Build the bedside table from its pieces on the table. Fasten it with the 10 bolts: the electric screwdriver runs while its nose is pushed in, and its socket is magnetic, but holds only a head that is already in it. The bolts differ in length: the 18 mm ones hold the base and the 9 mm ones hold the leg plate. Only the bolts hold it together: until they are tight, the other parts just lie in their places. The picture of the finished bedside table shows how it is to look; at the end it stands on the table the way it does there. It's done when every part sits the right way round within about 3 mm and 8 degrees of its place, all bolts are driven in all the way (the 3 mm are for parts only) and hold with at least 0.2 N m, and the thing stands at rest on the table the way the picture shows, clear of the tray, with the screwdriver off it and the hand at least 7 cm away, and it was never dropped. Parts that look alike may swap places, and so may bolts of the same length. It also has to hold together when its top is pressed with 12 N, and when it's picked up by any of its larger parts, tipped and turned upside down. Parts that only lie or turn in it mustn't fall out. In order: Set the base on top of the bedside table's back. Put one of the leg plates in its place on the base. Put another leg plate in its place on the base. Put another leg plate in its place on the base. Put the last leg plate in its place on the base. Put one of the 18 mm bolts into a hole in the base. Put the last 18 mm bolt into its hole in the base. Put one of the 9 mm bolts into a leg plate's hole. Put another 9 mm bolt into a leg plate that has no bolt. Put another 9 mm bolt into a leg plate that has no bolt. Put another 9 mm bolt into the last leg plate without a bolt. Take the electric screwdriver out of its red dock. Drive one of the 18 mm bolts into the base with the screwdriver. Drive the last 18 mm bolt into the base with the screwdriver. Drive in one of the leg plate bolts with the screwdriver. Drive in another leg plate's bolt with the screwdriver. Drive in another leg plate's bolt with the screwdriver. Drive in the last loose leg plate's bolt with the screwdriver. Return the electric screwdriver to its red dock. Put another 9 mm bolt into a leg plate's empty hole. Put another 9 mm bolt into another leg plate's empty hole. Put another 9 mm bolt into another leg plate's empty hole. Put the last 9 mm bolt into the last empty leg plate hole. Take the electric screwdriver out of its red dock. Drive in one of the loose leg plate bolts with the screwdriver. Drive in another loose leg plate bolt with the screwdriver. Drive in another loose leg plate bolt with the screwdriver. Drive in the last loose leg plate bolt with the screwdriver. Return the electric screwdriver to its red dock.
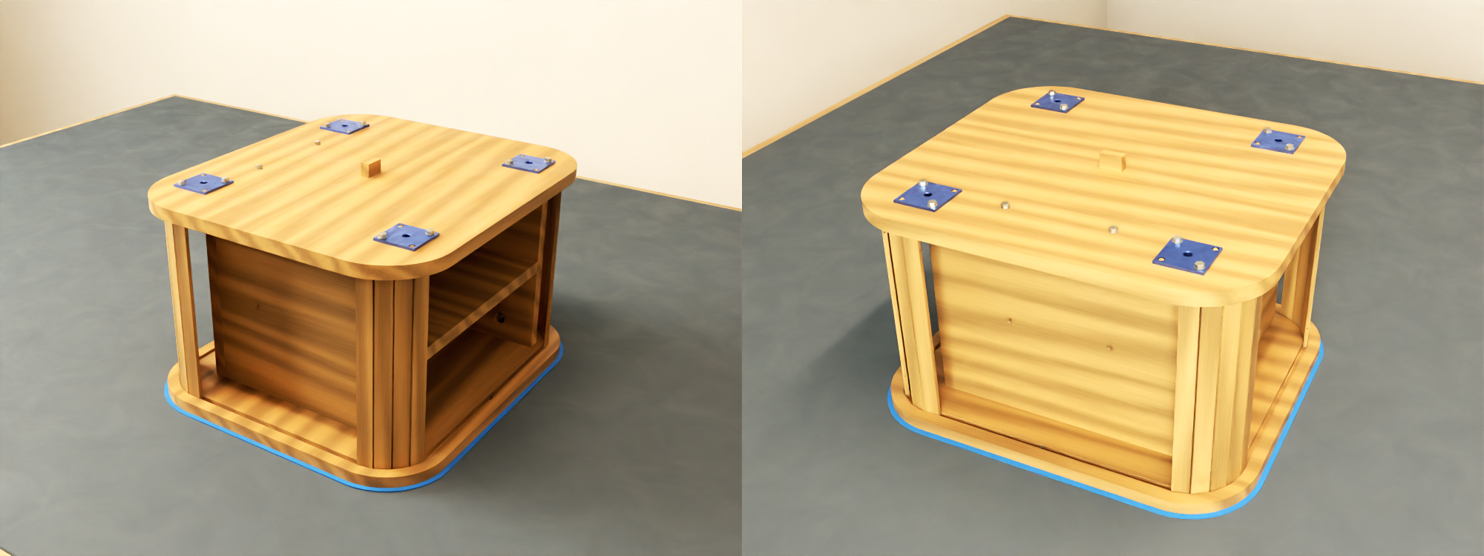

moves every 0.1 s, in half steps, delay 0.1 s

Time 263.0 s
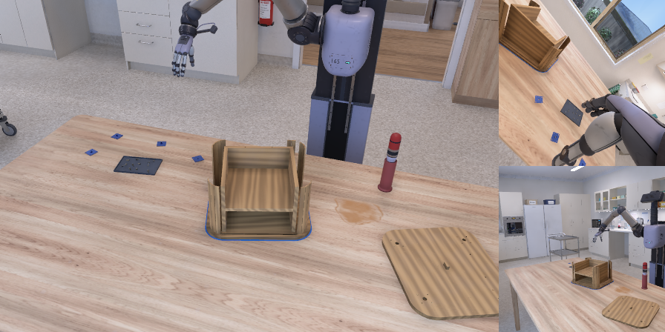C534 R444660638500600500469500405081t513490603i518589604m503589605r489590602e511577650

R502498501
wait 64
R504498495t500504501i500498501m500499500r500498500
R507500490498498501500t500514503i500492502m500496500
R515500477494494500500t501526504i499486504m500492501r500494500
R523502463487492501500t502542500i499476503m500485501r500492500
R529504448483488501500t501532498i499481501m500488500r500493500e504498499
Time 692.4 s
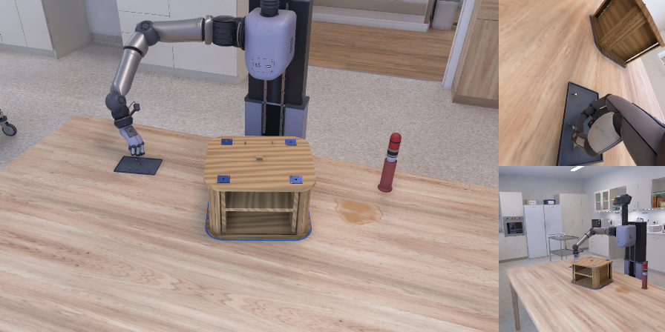C534 R399724595485598514571521432000t515534590i516544592m505537558r492534552e409635661

hold
Rm500500501r500500501
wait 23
Ri500499499m500500501
Rt500499500i500501500m500500502r500500501
Rt500497500i499503500r500500503
Rt500496500i499504500m500500502
Rm500500502
hold
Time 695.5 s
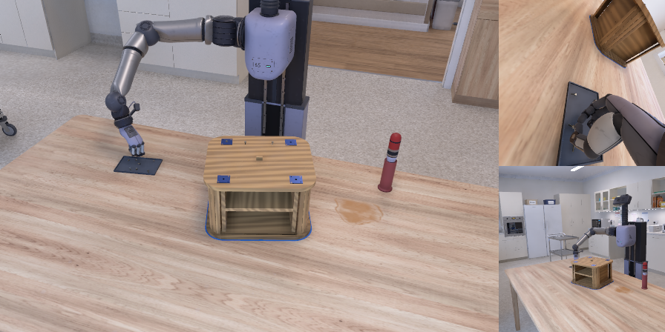C534 R399724595485598514571521432000t515531590i515548591m505537562r492534555e409635661

R499498498t500497500i500503500
R494502492
R489506489
R489508487
R491508489
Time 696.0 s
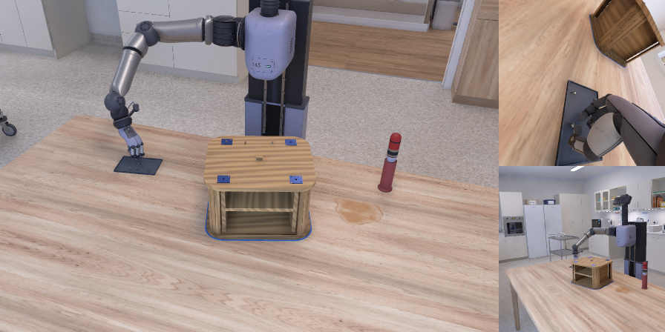C534 R398725594485598514571521432003t515528590i515551591m505537562r492534555e409636659

hold
R499502496
hold
hold
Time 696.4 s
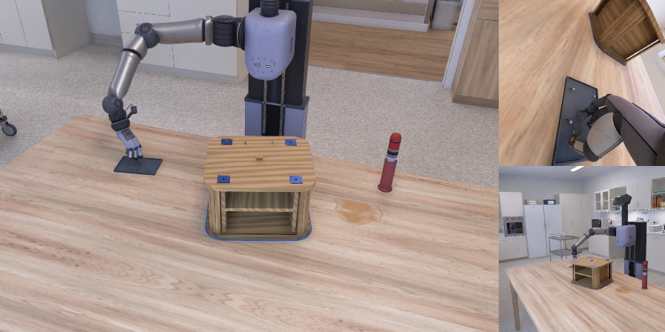C534 R397726593485598514571521432003t515528590i515551591m505537562r492534555e409636657

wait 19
R502500501500496500500
R503502503497490497500
R505506504494480492500
R509510507489472487500
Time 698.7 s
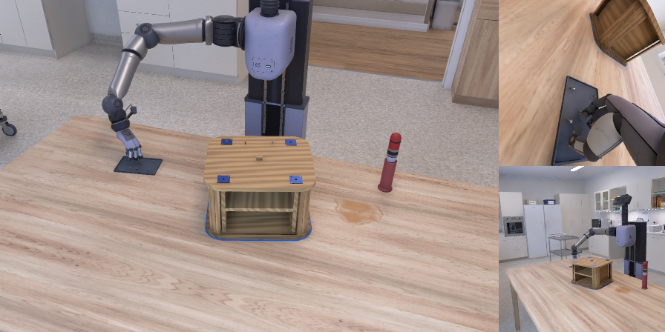C534 R397726593485598513573520434003t515528590i515551591m505537562r492534555e409637657

R510512509488466484500
R510512509488466484500
R509510507491472487500
R507508504494482492500
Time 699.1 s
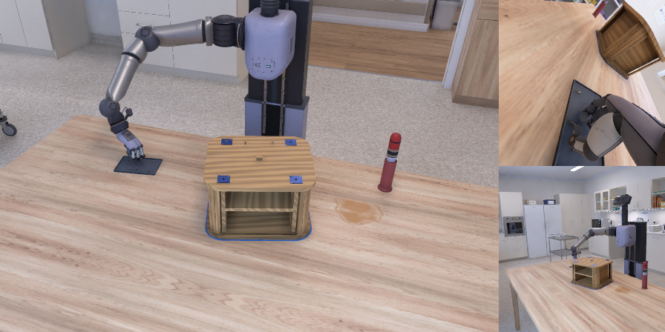C534 R399729594493600504585509448003t515528590i515551591m505537562r492534555e410640655

R505508504
R504508501
R501510502498498499500
R502510501
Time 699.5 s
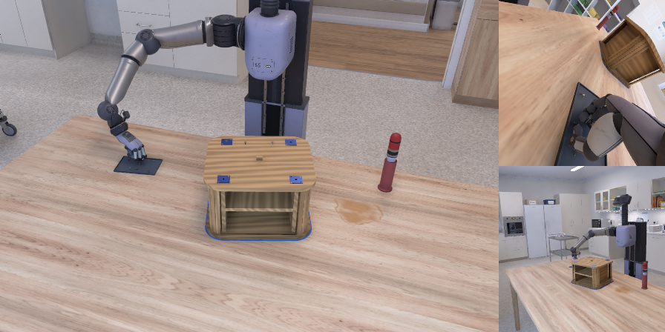C534 R399730595494600503587506452003t515528590i515551591m505537562r492534555e410641653

R502508501
hold
hold
Ri499501501
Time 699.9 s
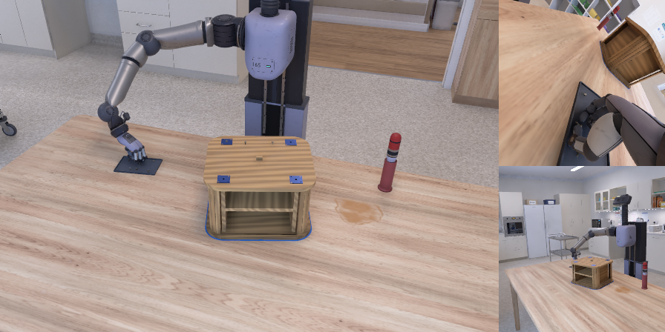C534 R399731595495600502588506452003t515528590i515550591m505537562r492534555e410641653

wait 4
R500500500i499502502
Rt500501500i500501501
Rt500503499i500498500m500500499r500500499
Rt501505498i501496498m500500497r500500498
hold
Rt500503499i500498499m500500497r500500498
Rt500502500i500498500m500500497r500500498
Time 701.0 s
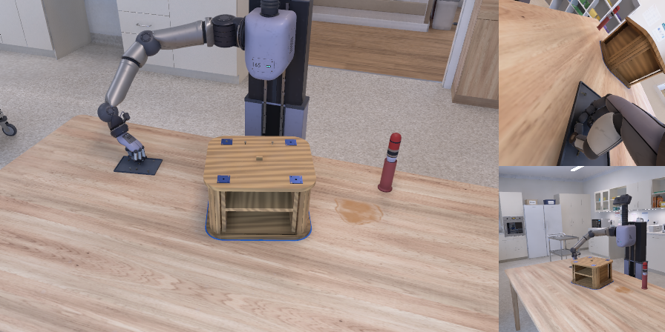C534 R399731594495600502588506452000t515532589i516547590m505537559r492534553e410642653

Rt500502500r500500498
Ri500498500m500500497r500500498
Rt500502500i500498500r500500498
Rt500502499m500500498r500500498
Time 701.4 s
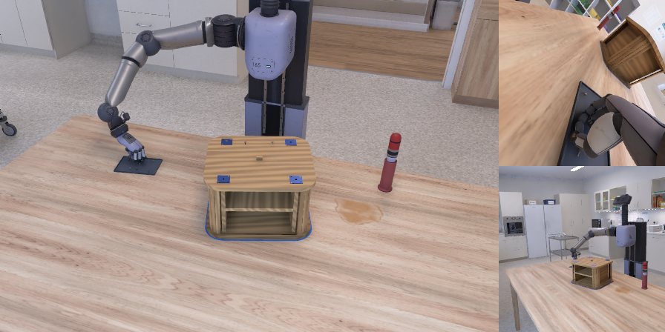C534 R399731594495600502588506452000t515534589i516546590m505537556r492534551e410642653

Rt500503499i500497499m500500498r500500498
Rr500501498
Rm500501498r500501498
hold
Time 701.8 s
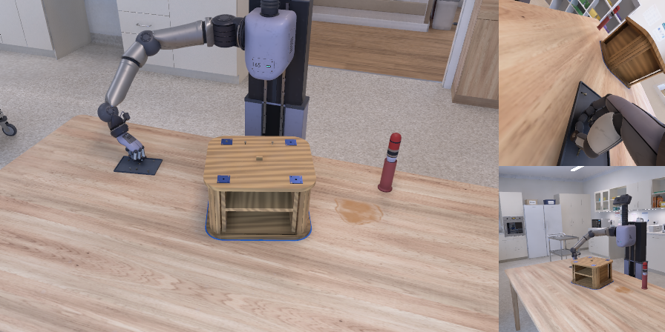C534 R399731594495600502588506452000t515534589i516545590m505537554r492535549e410641653

Rt500503499r500501499
hold
R501498502
hold
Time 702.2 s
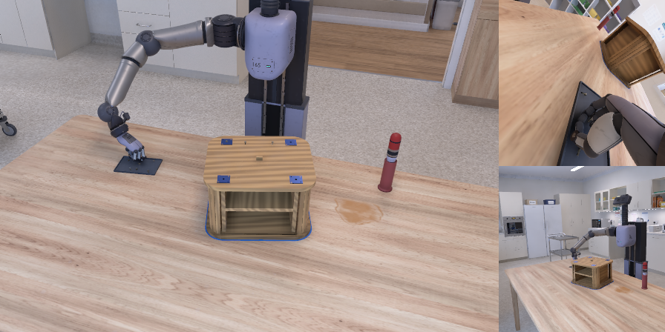C534 R399731595495600502588506452000t515534589i516546591m505538553r492536547e410641653

R502496501
R502494501
Ri501496498
R502492501
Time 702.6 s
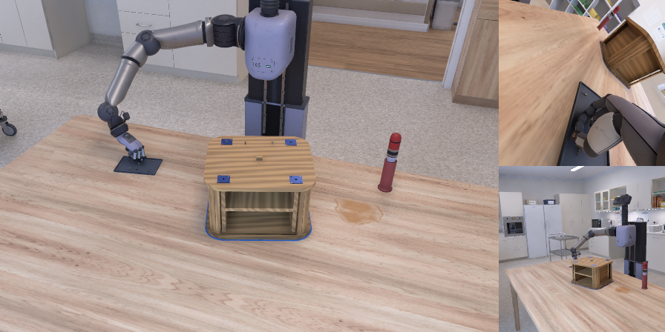C534 R399731595494600502588506452000t515534590i516545591m505538553r492536547e410641653

R502490501t500503498
hold
Rt500504498
hold
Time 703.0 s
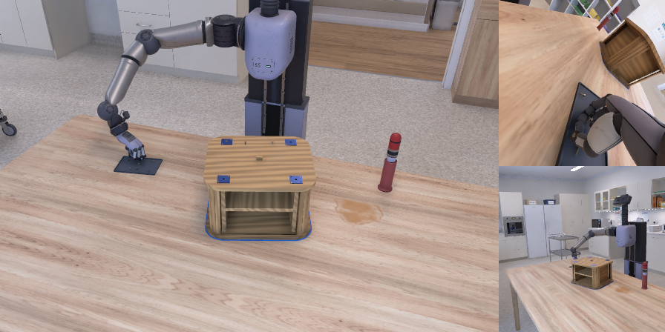C534 R399730595494600502588506452000t515534590i516545591m505538553r492536547e410641654

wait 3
Rt500503499i500497499
R502496501t500502499i500498499
R502490501m500500501r500500501
R502482501t500501499i500499499m500499502r500499502
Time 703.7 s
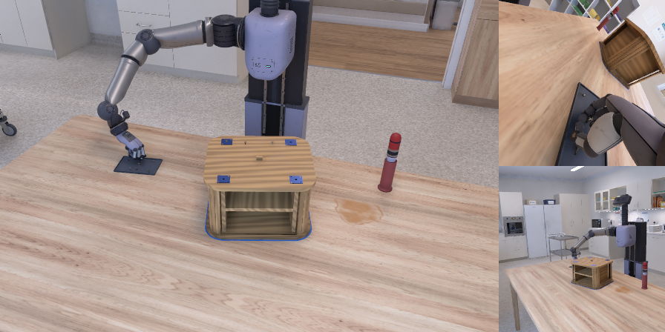C534 R399730595494600502588506452000t515534590i516545591m505538553r492536547e410640654

R502472501m500499503
R500470500t500501500m500499503r500499502
R501474498i500499500m500500503
R502482499r500500502
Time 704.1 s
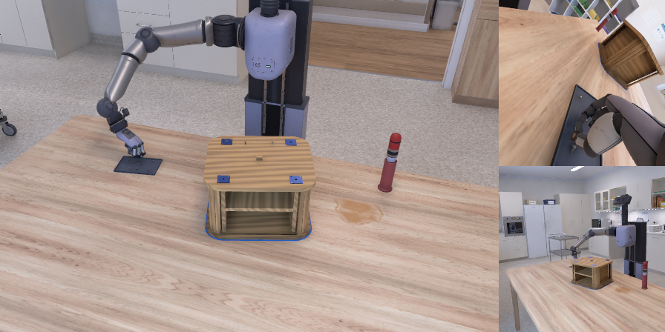C534 R399725595494600502588506452000t515534590i516546591m505536556r492535550e409639656

Rm500500502
hold
Rr500499501
R502498501m500500501
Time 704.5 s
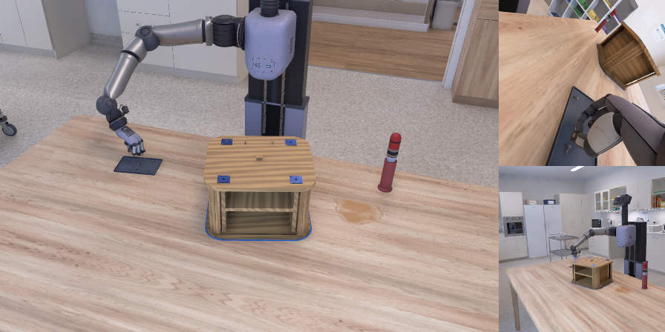C534 R399724595494600502588506452000t515534590i516546591m506536558r492534552e409638656

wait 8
Rr500500501
hold
hold
hold
hold
hold
hold
hold
R509490498
R518482495
R537464487500502500500
R555446480
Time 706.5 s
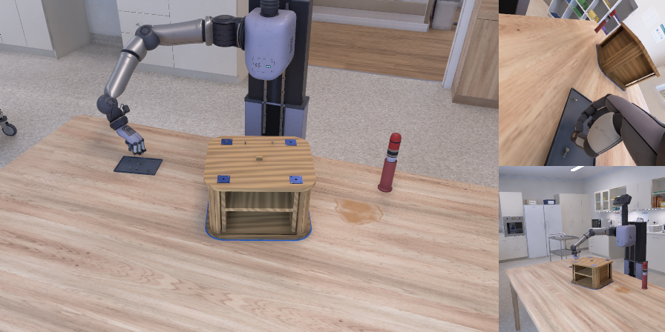C534 R401722594494600502588506452000t515534590i516546591m506536558r492534553e409637658

R575430471
R586418466501502498500
R591412463501504498500
R592410461
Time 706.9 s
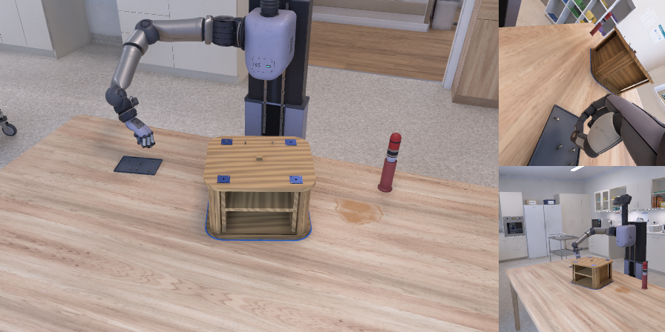C534 R413711589495600503587506451000t515534590i516546591m506536558r492534553e409633662

R594410462498504499500e501484511
R596408462498504499500
R598408463
R598408463501504498500
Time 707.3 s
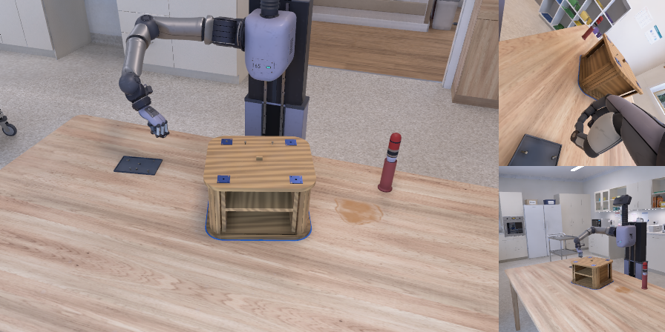C534 R428696583495600502586505449000t515534590i516546591m506536558r492534553e409630663

R604414463501504498500
R610424462e504470464
R617442460499504498500
R622462457499504498500
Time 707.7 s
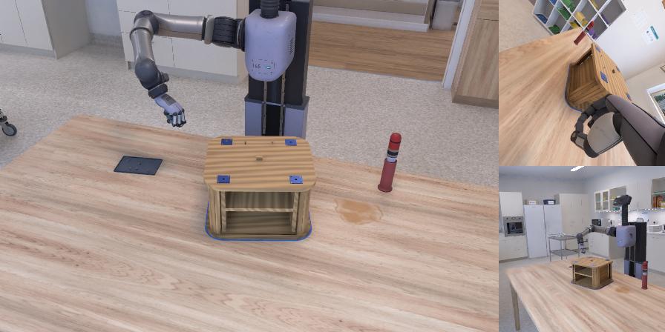C534 R447683576496600502585505447000t515534590i516546591m506536558r492534553e410625657

R625478454499506498500
R628490453499506498500
R628496451e530470409
R628500451499504498500
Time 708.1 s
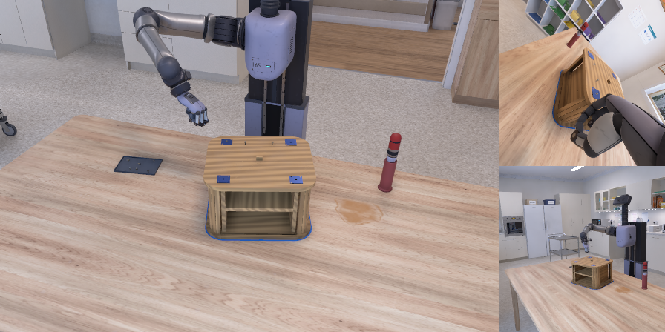C534 R464682570496600502583504445000t515534590i516546591m506536558r492534553e413619644

R629500449499504498500
R631500449499506498500
R632500450e568468399
R633498448496506499500
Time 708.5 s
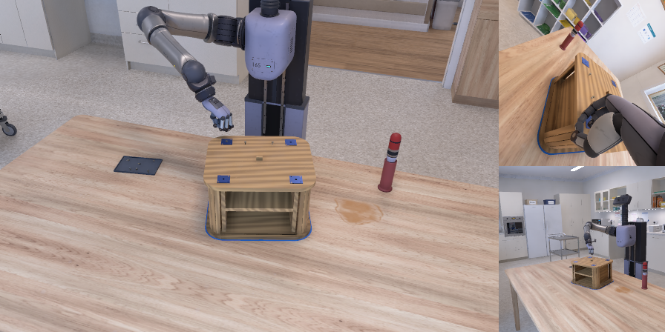C534 R487682561497600502582504442000t515534590i516545591m506536558r492534553e422614628

R632498450
R631494449496506499500e591476411
R632496452
R633496456499504498500
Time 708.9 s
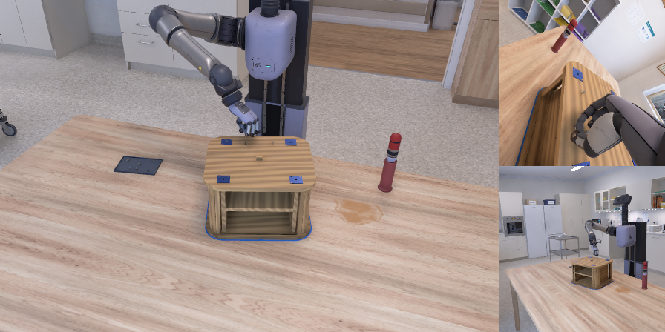C534 R507682553498600501580503440000t515534590i516545591m506536558r492534553e436609613

R626498458499504498500
R615498461499504498500
R592498470499504498500
R567498477
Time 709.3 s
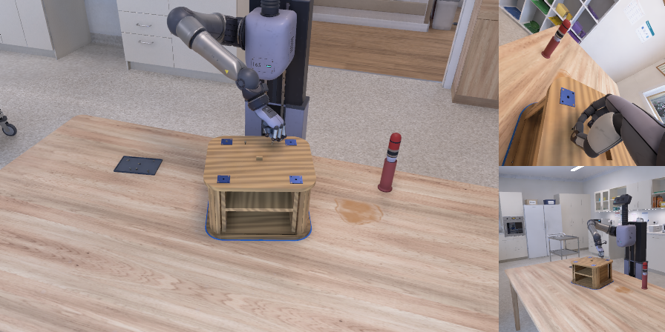C534 R523682547498600501579502438000t515534590i516545591m506536558r492534553e451608604

R539498486498502499500
hold
hold
hold
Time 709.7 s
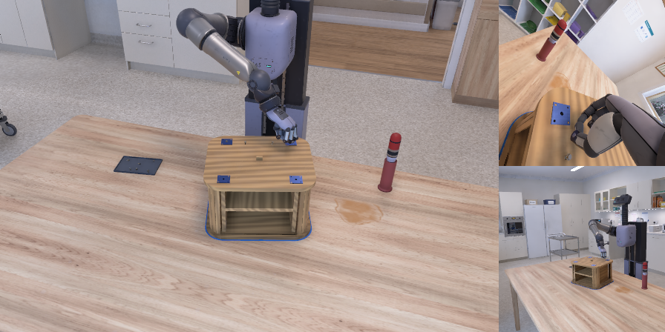C534 R528681546499600501578501438000t515534590i516545591m506536558r492534553e456608602

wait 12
R503500503
R505500505
R509502511
R515506519e506494502
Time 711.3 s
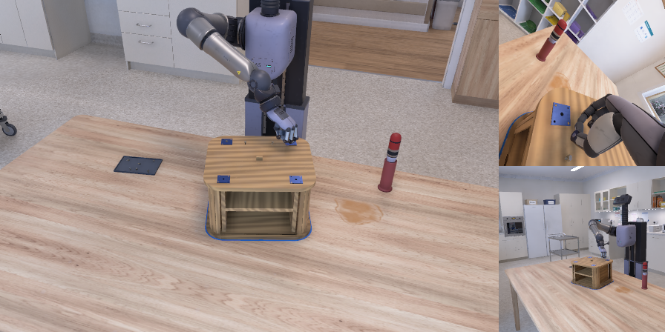C534 R528682546499600501578501438000t515534590i516545591m506536558r492534553e456608602

R520508524
R522510527
R517510521
R512512516
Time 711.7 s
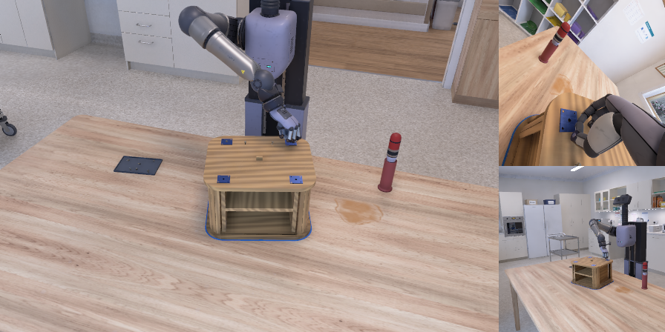C534 R531683550499600500578501438000t515534590i516545591m506536558r492534553e458606602

R506510508
R503508505
R501504502
hold
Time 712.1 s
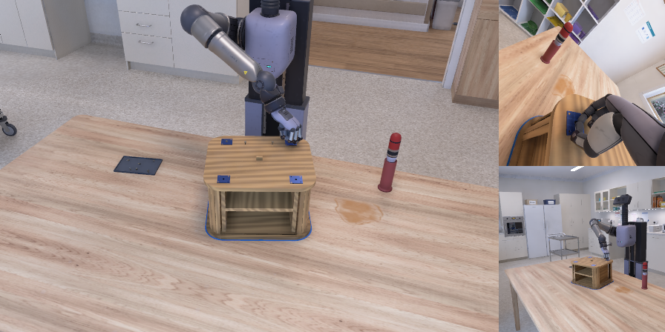C534 R531685551499600500578501438000t515534590i516545591m506536558r492534553e459606602

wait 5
Rt500499500i500501500
Rt500498500i500502500
Rt500497500i500503500
Rt500494500i499506500m500500502r500500501
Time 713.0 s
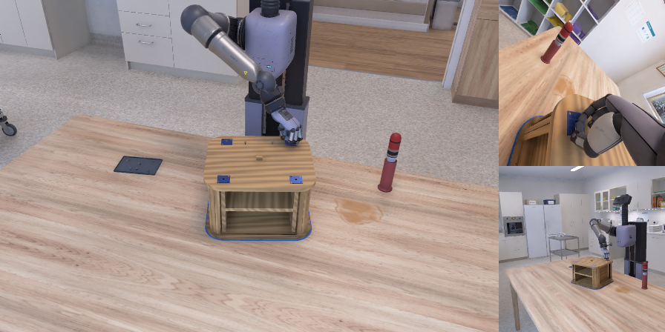C534 R531685551499600500578501438000t515533590i516547591m506536559r492534553e459606602

Rt500494500m500500503r500500502
hold
Rm500500502r500500502
hold
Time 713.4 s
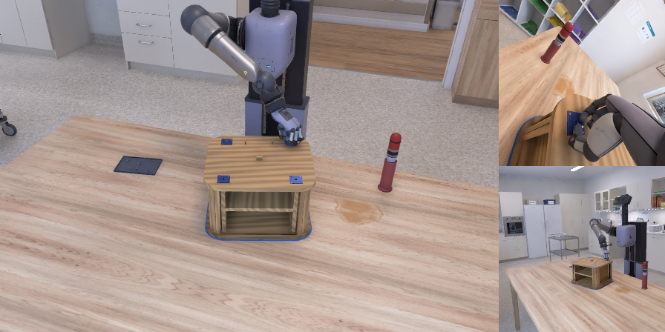C534 R531685551499600500578501438005t515527590i515552591m506536562r492534555e459606602

hold
R502496501t500499500i500501500
R502492501
R496486501497500503500t500498500i500502500
R488482499493500509500i500501500
R480482498491500516500t500497500i500502500
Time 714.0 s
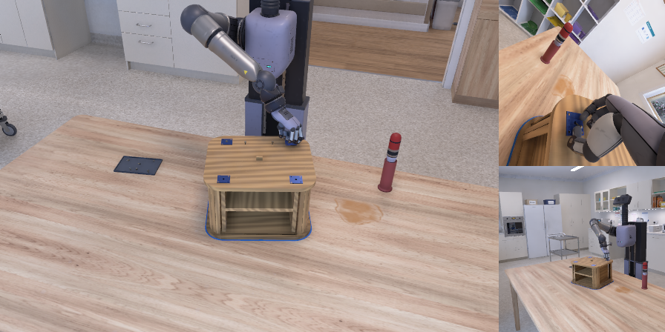C534 R531683550497600499578502438007t515525590i515554591m506536562r492534555e459604603

R474488497487500523500t500499500
R474492497487498523500t500498500i500502500
R480496498488500520500
R487496501492500512500
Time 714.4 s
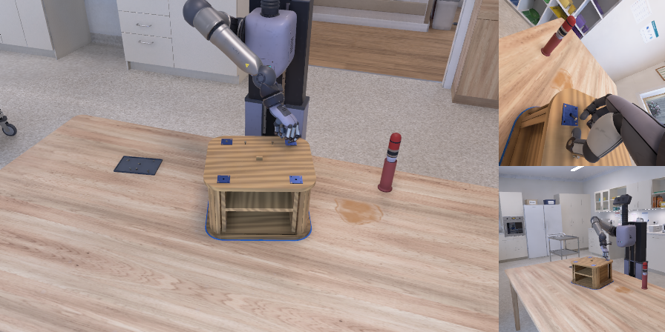C534 R526682550486599493578506438010t515523590i515556591m506536562r492534555e462598605

R494498500496500507500
hold
hold
hold
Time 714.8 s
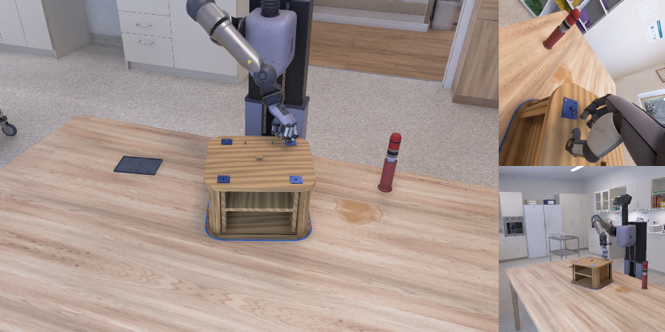C534 R525682549483598491578508438010t515523590i515556591m506536562r492534555e463597606

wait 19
R501502502
R501504502500498500500
R502508501500496500500
R502510501
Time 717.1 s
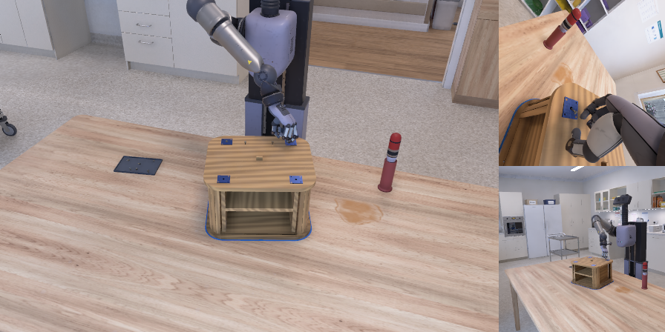C534 R525682550483598491578508438010t515523590i515556591m506536562r492534555e463597605

R502508501500496500500
hold
R503502503
R505500504
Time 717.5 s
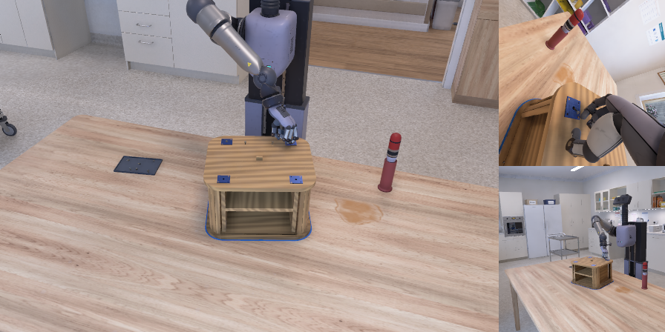C534 R525683550483598491579508440010t515523590i515556591m506536562r492534555e463598605

R505500505
R507500506
R506500508
hold
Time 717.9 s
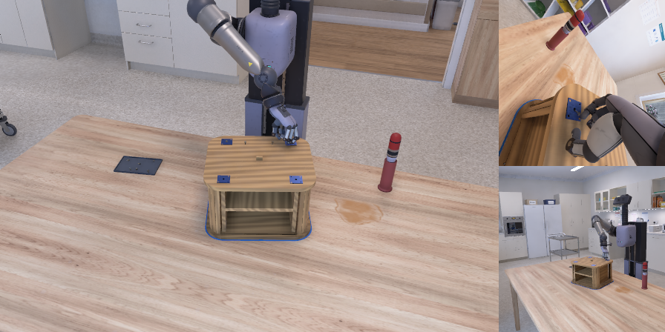C534 R526684550484598491579508440010t515523590i515556591m506536562r492534555e464597605

R504500507
R504500507
R506498508e500500500
R506498508
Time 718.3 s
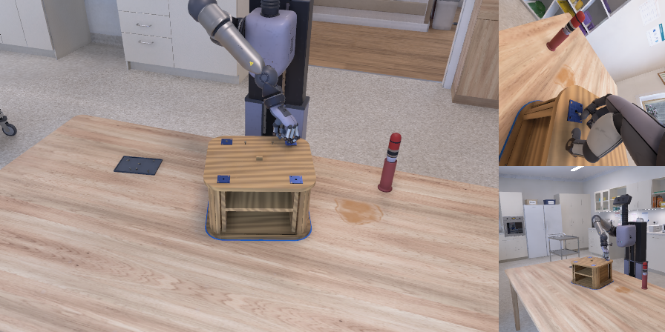C534 R527684551484598491579508440010t515523590i515556591m506536562r492534555e465597605

R507498506
R507498506
R506498508
R508498508
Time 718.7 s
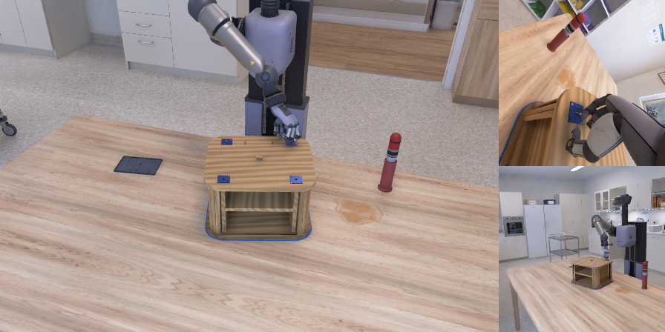C534 R527683552484598491579507439010t515523590i515556591m506536562r492534555e465597605

R508498508
R508500508
R506500508
R505500505
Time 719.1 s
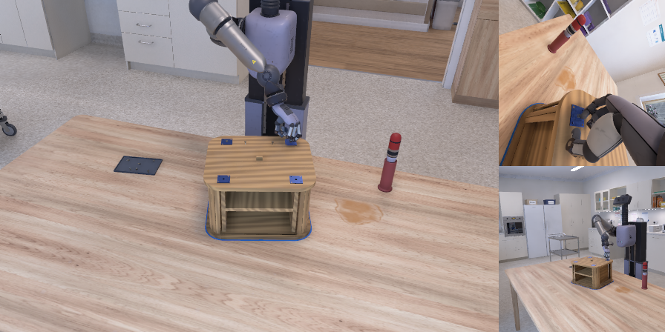C534 R528683553484598491579508440011t515523590i515556591m506536562r492534555e466596606

R505500505
R503498505
R503494503
R499490498
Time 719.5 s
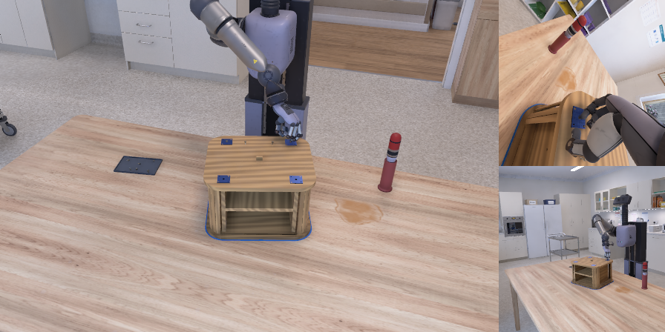C534 R529683554483598491579508440011t515523590i515556591m506536562r492534555e466595606

R492488492
R486490484
R483492479
R486494477
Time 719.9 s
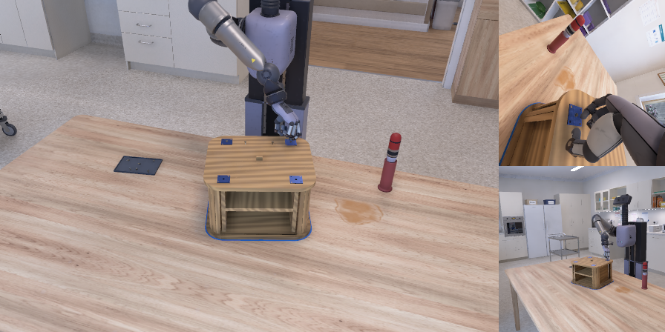C534 R527681551484598491579508440011t515523590i515556591m506536562r492534555e464596606

R488494482
R493496490
hold
hold
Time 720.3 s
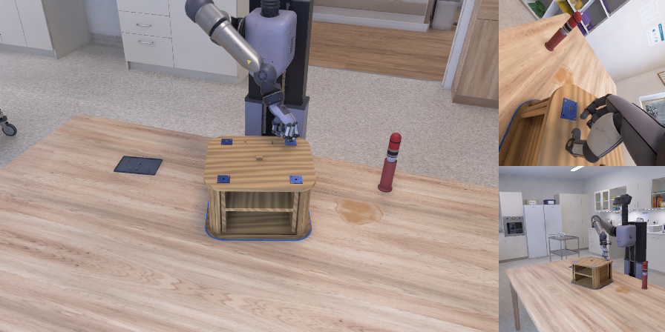C534 R525681549484598491579508440011t515523590i515556591m506536562r492534555e462598605

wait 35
R495500503i500499500
R483500508500498500500
R460500516501494498500t500502500i500498500
R430500526501490496500t501507498i501494498m500500499r500500498
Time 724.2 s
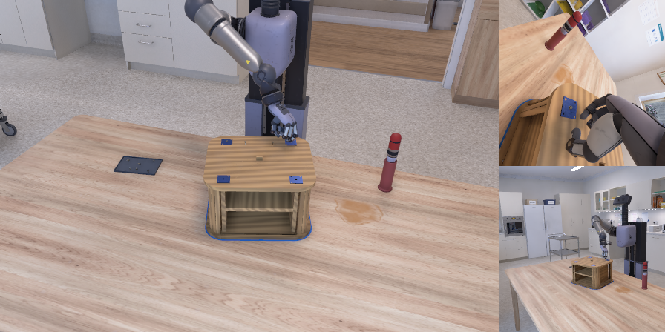C534 R524681550484598491580508440010t515523590i515555591m506536562r492534555e460597606

R405500536503486497500t501513496i502489495m500500497e392522538
R386500543504482495500t502518491i503484490r500500497
R378500549505480495500t501514493i502487493m500500497
R374500550505478495500t501509497i501493498m500500497r500500498
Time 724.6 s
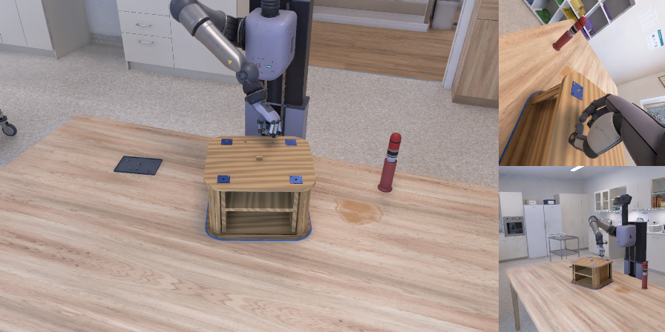C534 R507681556487599491585506448000t516535586i517545586m506536559r492534553e442601613

R369500551505478495500t500504499i500496500r500500498
R368500550504478493500t499493504i498506505m500500504r500500503
R366500550504478493500e398572604
R365500552506478493500i499506503m500500502
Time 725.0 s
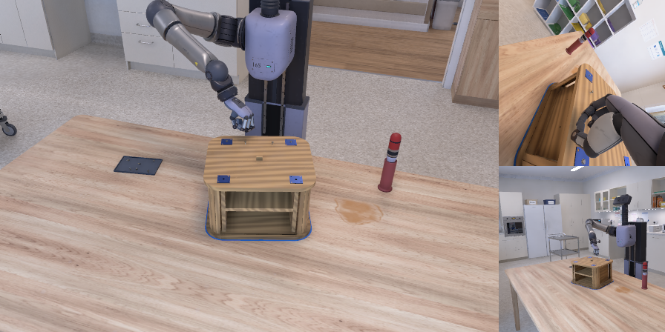C534 R489681562491599492590504457000t515533589i516546590m506536559r492534553e423611628

R368500550505478495500m500500502
R368500548505478495500
R370508549505478495500t500499500
R370520549505480495500
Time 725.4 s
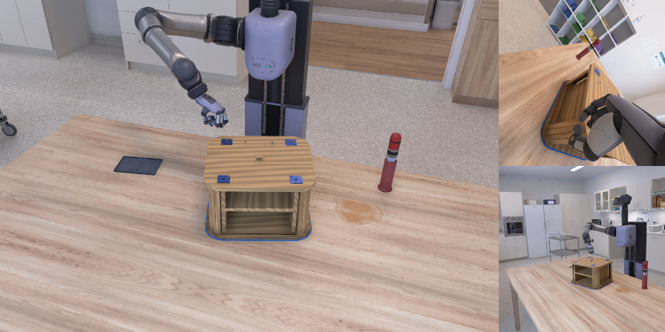C534 R465681571496600493595502469002t515528591i515551592m506536562r492534555e413620643

R379540547505480495500
R388562543504482495500
R400582538504484495500
R405592536503486497500e493544517
